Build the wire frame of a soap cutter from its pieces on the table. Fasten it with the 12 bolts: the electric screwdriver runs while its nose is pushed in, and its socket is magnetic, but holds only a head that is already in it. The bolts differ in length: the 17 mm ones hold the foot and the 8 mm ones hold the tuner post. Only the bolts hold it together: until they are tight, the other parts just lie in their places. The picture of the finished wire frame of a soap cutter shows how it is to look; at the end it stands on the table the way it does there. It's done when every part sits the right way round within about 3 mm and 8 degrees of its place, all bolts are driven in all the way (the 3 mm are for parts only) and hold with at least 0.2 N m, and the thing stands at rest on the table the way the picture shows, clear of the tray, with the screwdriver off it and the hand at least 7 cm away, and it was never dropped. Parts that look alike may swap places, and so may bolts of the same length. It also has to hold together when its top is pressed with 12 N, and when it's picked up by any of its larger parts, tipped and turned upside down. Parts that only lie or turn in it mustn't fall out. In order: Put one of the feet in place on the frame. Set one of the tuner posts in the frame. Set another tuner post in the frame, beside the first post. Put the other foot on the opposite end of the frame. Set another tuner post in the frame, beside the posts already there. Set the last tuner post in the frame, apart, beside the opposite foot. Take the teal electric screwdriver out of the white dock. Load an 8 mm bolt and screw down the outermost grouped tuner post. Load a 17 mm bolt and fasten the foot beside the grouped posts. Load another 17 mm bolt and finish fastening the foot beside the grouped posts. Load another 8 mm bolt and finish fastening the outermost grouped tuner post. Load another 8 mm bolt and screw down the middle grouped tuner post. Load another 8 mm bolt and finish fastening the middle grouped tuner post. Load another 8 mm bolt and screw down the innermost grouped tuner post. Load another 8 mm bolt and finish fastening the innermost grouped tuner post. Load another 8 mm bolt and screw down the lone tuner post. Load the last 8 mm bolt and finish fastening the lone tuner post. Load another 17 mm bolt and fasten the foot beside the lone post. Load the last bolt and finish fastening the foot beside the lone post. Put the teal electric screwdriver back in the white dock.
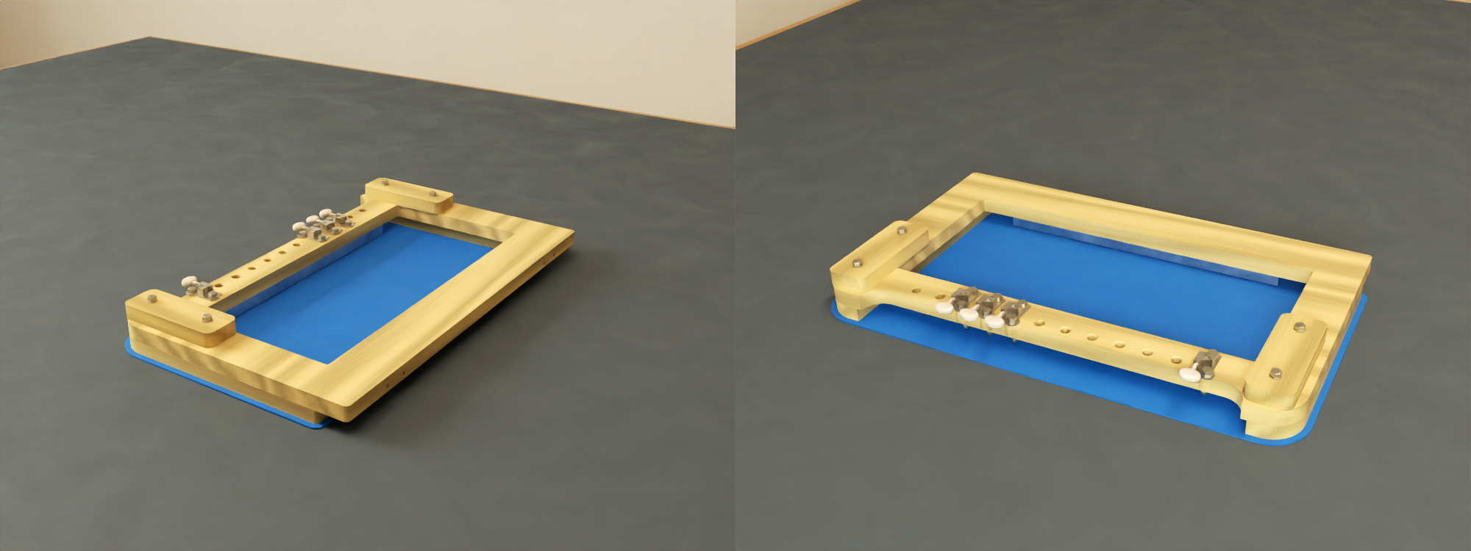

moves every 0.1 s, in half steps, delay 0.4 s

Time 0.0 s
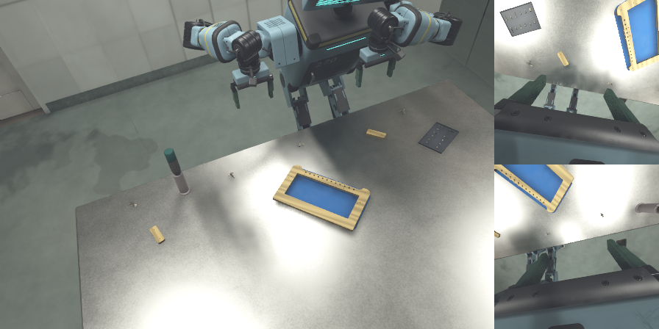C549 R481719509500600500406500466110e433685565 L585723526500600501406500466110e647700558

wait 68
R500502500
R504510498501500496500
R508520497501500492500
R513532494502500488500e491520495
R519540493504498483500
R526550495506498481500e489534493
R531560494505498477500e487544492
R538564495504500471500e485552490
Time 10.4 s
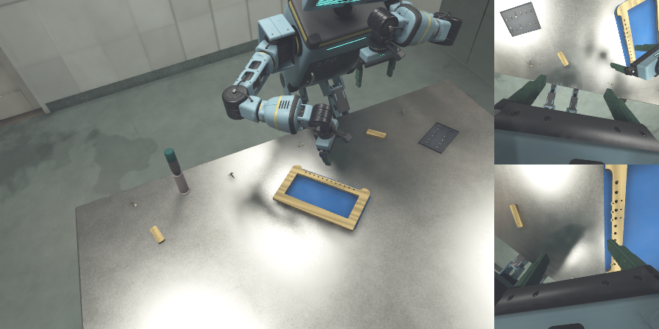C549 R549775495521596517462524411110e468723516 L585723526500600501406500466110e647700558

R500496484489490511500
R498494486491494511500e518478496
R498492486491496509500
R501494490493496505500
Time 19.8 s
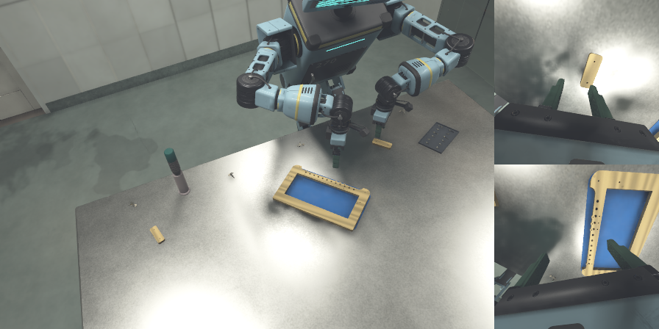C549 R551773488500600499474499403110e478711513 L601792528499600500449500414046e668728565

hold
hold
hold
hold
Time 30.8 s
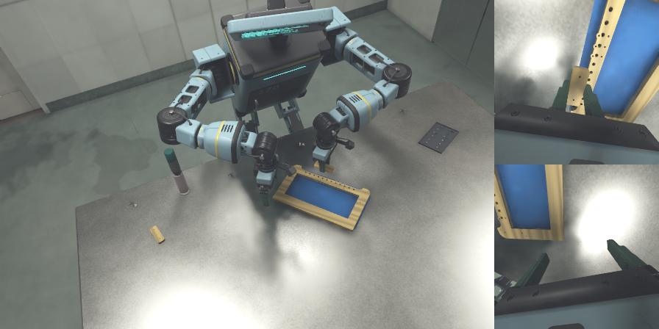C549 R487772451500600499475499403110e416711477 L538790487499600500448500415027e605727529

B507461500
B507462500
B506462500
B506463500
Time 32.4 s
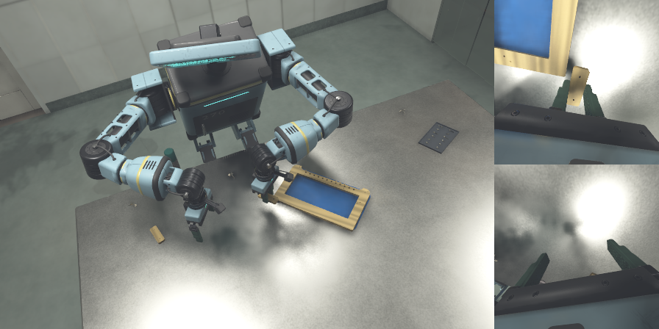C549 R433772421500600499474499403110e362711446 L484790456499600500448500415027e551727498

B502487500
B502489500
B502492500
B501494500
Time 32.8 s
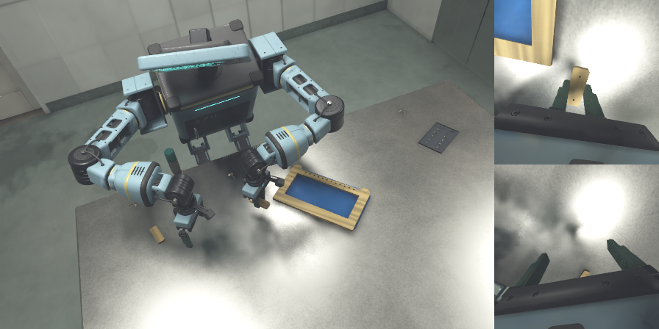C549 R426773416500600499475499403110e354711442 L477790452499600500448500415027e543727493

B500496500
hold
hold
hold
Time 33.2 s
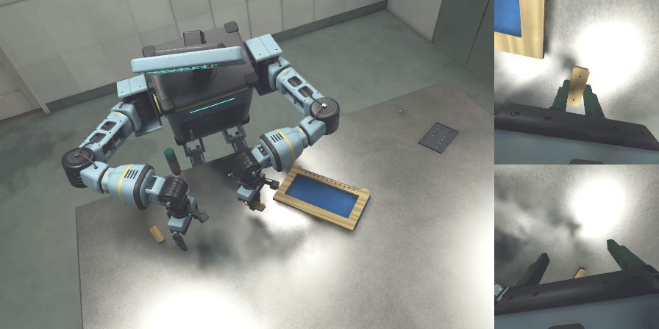C549 R422773414500600499475499403110e350711439 L473790450499600500448500415027e539727491

hold
hold
hold
hold
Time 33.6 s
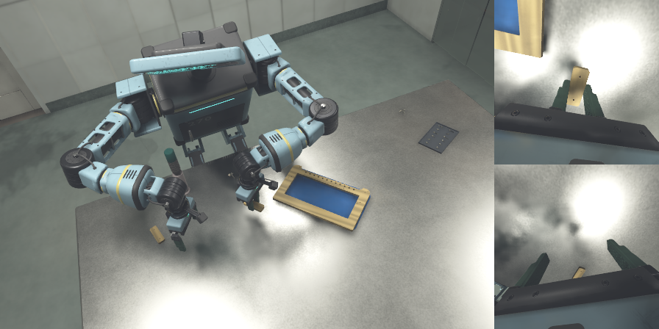C549 R422773414500600499475499403110e349711439 L473790450499600500448500415027e538727491

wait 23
R503502506 L506500499500502500500
R506504515500498500500 L516500500500508500500
R514510532500496500460 L535498504500516500500
R525516555500494500460 L561498506500528500500
R534520574500492500460 L584496507500538500500
R539522586500490500460 L600492509500544500500
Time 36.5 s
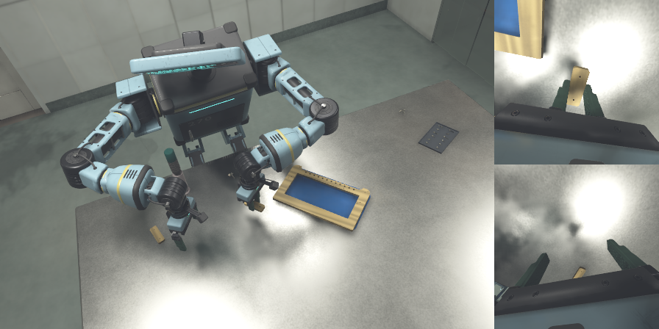C549 R422773415500600499475499403110e349711439 L474790449499600500447500415027e538727491

R544522593500488500460e537500491 L604490509500546500500e560486557
R545522597500488500471 L602494509500546500500
R545522599502488500500 L600496509502546498500
R545524601502488500500 L606496509502548498500
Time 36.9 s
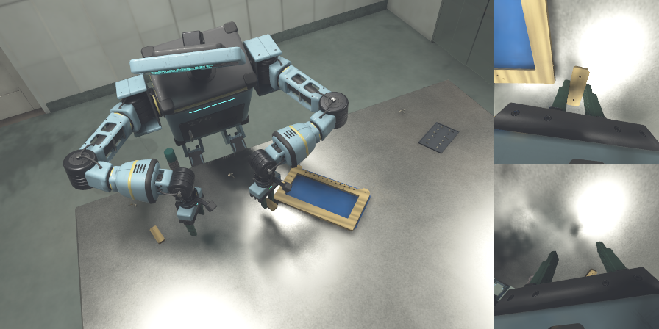C549 R428776427500600499480499402066e351712438 L488789451499600500429500430027e547727497

R547524601500488500500e576506492 L608494506500550500500e542490557
R545526599500488500500 L608498506500550500500
R542524593502490500500 L608498506500550500500
R539522584502490500500 L608496506500548498500
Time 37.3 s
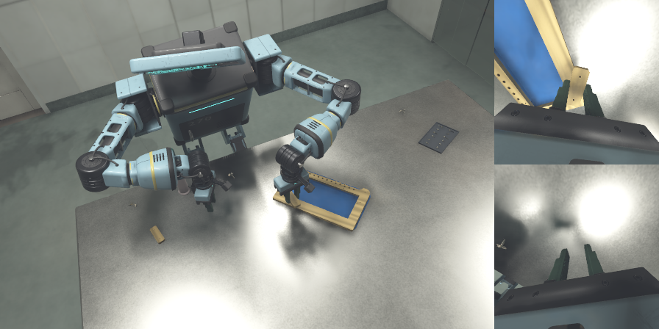C549 R439782451500600499489499401030e364713435 L513788453500600501407500462027e561725513

R531518569500492500500 L608496508500548498500e520494544
R520512548500494500500 L608496508500550500500
R512506527 L604494507500550500500
R504506512 L596500508500546498500
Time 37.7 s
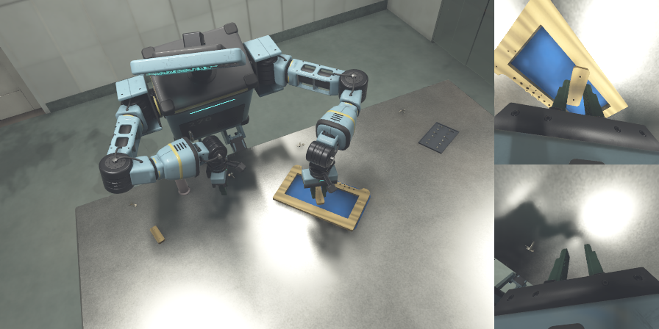C549 R447786469500600499496499400030e378715435 L533787454499600501400499494027e567724521

L585504505500540498500
L569516505500534498500
L551526504500524500500e503504506
L529534502500512500500
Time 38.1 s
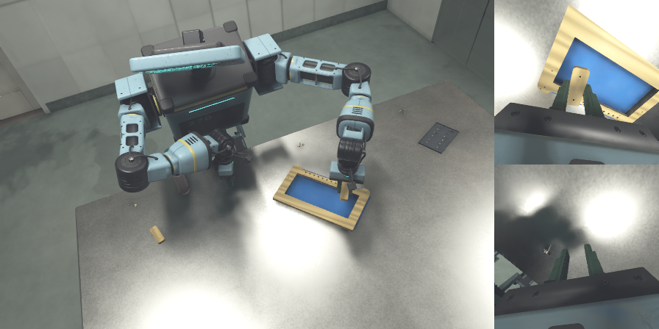C549 R451789478500600499500499400030e389717436 L558786456499600501406499533027e571724531

L510534501500506498500
L502526498
L500518498
hold
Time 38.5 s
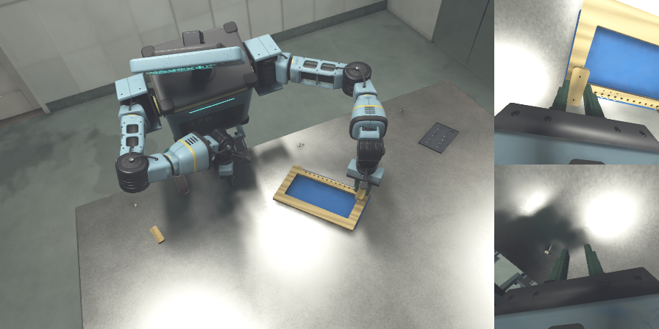C549 R451789478500600499500499400030e389717436 L569790457499600501413499549027e571725533

hold
hold
hold
hold
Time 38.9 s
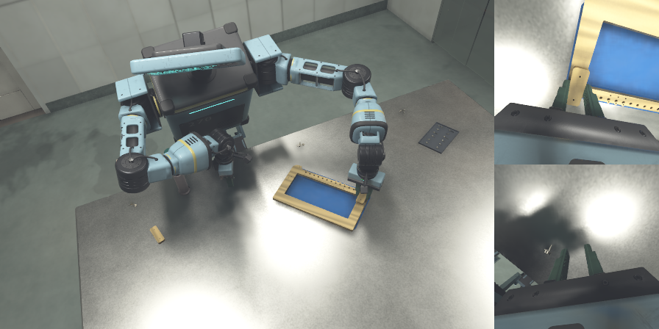C549 R451789478500600499500499400030e389717436 L570795456500600501414500550027e571727532

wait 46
L500502500
hold
L500504500
L498504502
L498506502
L500506502
L500506500
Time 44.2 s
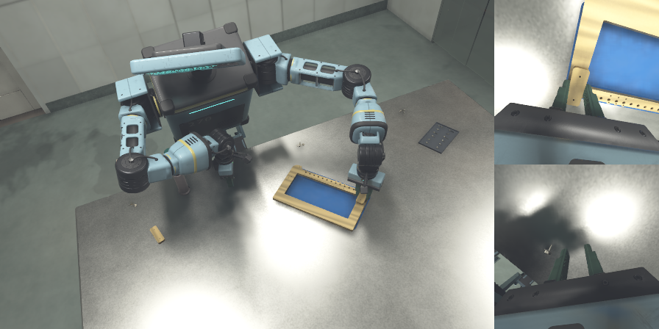C549 R451789478500600499500499400030e389717436 L570795456500600501414500550027e571727532

L500506500
hold
hold
L500506500
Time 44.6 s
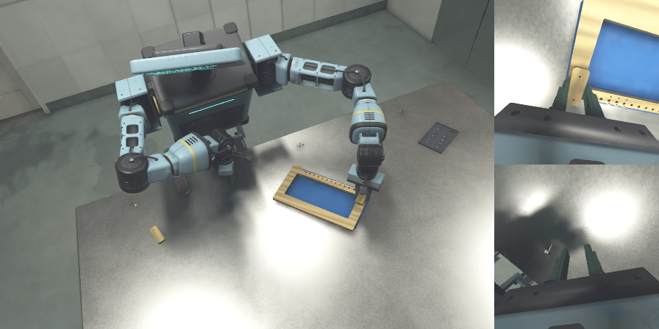C549 R451789478500600499500499400030e389717436 L570797457500600501414500550027e571727532

hold
hold
L500504500500500502500
hold
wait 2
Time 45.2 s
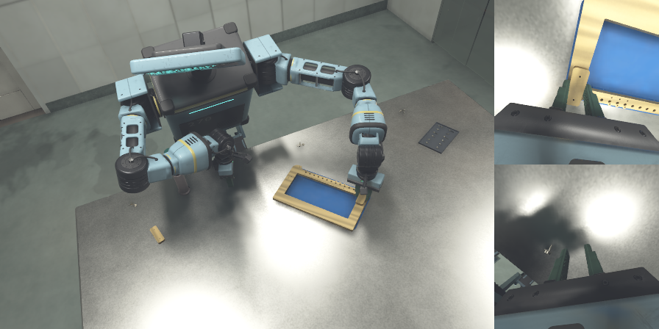C549 R451789478500600499500499400030e389717436 L570797457501600500414500550027e571728532

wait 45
L500504500500500500515
L500504500500500500512
hold
hold
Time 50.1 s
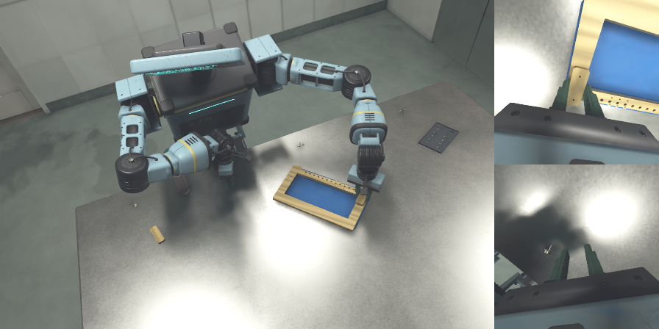C549 R451789478500600499500499400030e389717436 L570797457500600501414500550027e571728532

hold
R500492500 L500498500
R500482498 L500494500
R500462498 L500480500
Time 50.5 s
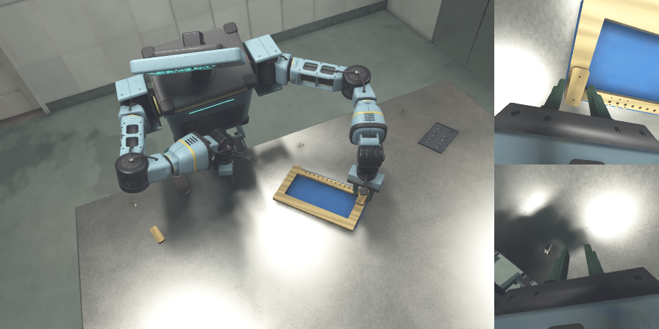C549 R451789478500600499500499400030e389717436 L570797457500600501414499550042e571728532

R500438500e492458503 L500464500
R498418500 L500456500
R498410502 L500454498
R498412502 L500460500
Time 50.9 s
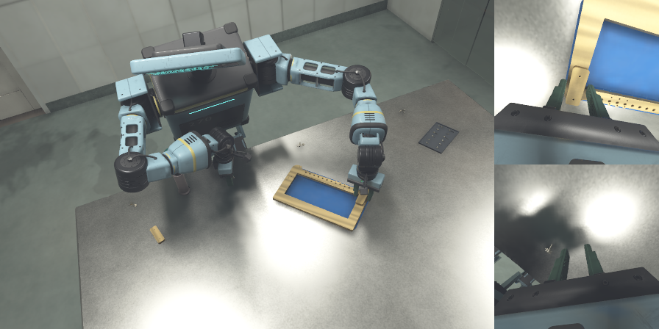C549 R451785478500600499500499400030e388715436 L570796457500600501414500550039e571727533

R498416502e489450509 L500466500
R500436502 L500482500
R502460502
R502484500 L498500500
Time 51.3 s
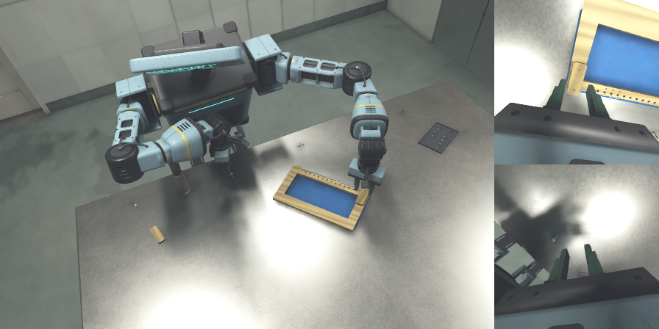C549 R451766478500600499500499400030e386704437 L570786457500600500414500550039e572724533

R500494500
L500500500
hold
hold
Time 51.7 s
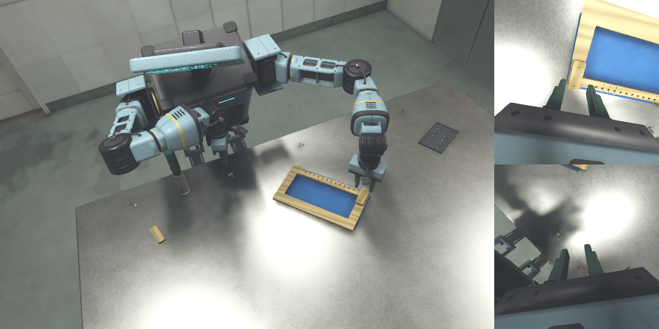C549 R451757478500600499500499400030e385698438 L570784457500600501414500550039e572723533

hold
L500500500
B496498500
B485494500
B470489500
B457484500
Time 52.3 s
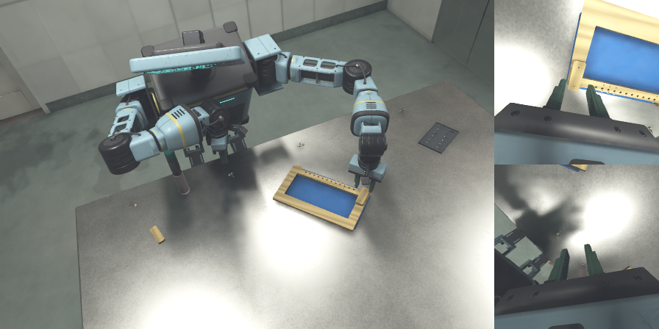C549 R451756478500600499500499400030e385698438 L570784457500600501414500550039e572723533

B449481500
B447480500
B451481500
B460484500
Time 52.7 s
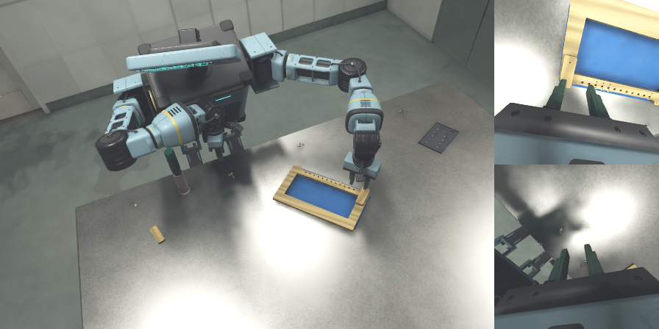C549 R445757485500600500500500400030e381698443 L564785463500600501414499550039e567723538

B472489500
B487495500
hold
hold
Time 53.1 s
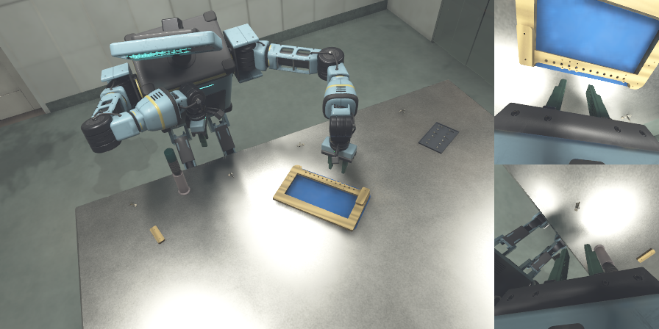C549 R429756503500600499500499400030e365698461 L548784481500600500414500550039e552723556

hold
hold
hold
hold
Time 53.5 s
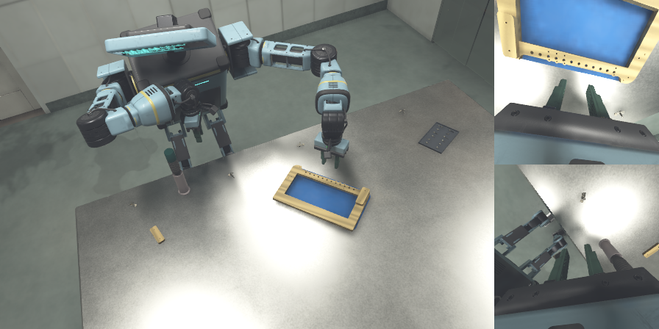C549 R426757507500600499500499400030e360698467 L545784485500600501414500550039e547723562

hold
hold
hold
hold
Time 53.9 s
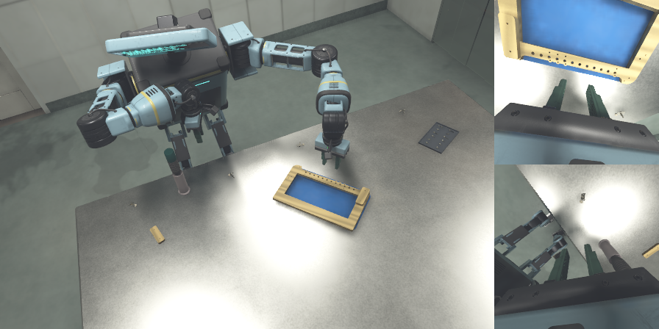C549 R426756507500600499500499400030e360698467 L545784485500600501414500550039e547723562

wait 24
R500500498 L498500500500498500500
R500500488 L486500502498494500500
R499502476 L472500504496488499481
R499500458 L450502506494478499500
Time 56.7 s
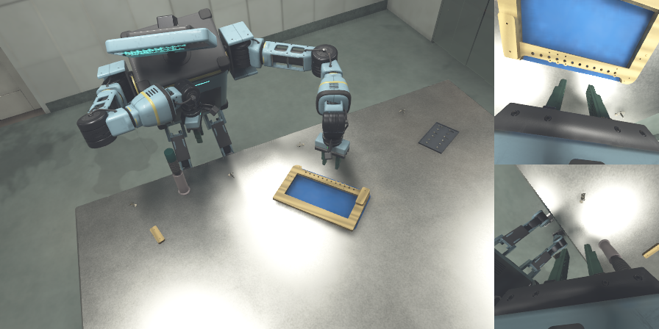C549 R426756507500600499500499400030e360698467 L545784485500600501414500550039e547723562

R498500438 L432504507492468499500
R498498420 L412506509490460499500
R498498407 L399504511490454499500
R500500403e471508498 L397504511488454500500e497498492
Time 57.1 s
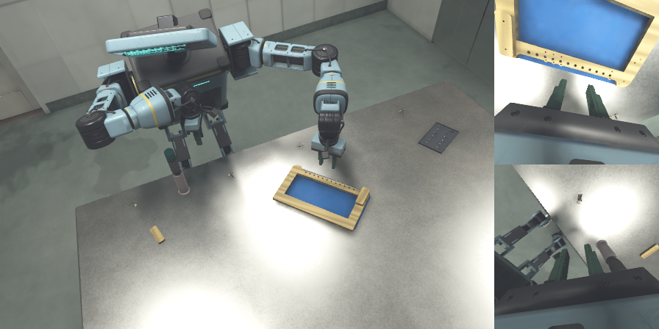C549 R426756502500600499500499400030e357699466 L539784486501600498409502542023e547723564

R499502401 L401502511486454502500
R501500397 L399502511486454504500
R500498393 L395504512486452504500
R499498395 L393504512486450504500
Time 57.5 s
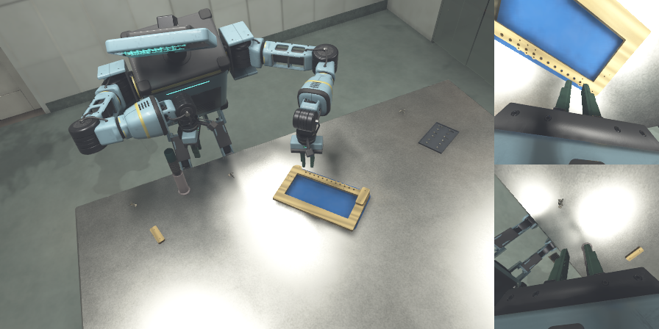C549 R425756486500600500500500400030e352702465 L521785488503600492401505515020e548724565

R496500404e502504500 L393504514485450506500e477508448
R497500418 L399504513485454508500
R499498432 L403500513485456508500
R500502452 L401500513485454508500
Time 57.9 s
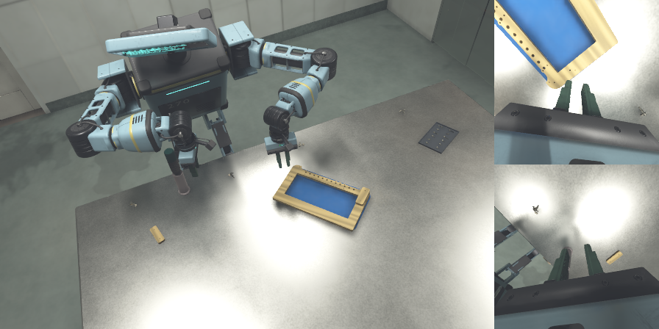C549 R425756463499600500500500400030e348705465 L499786490507598483402503481020e546725560

R500502470 L399500511483454510500e448520422
R498500486e502498500 L399500511483456510500
L405502512485458510500e430526426
L413512513485462510500
